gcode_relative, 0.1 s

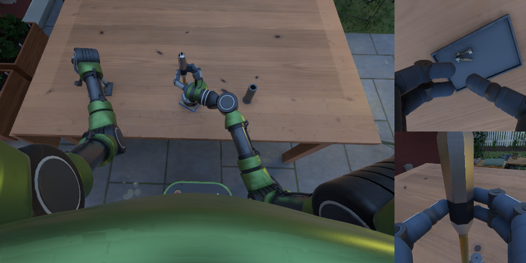R 582 72 214, 88 46 -12, 47 -88 1, 22, tips 0 -19 144, 12 20 146, -12 20 145. L 611 487 48, 0 0 -100, 46 89 0, 11, tips 0 15 129, 12 -14 131, -12 -13 130. Base. Camera 89 3 825, 36 1 -93, 3 -100 0

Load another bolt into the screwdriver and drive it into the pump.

T1 G91 G1 X0.0 Y0.0 Z0.0 A0.0 B0.0 C0.0 S7.4
T2 G91 G1 X0.0 Y0.0 Z0.0 A0.0 B0.0 C0.0 S10.9
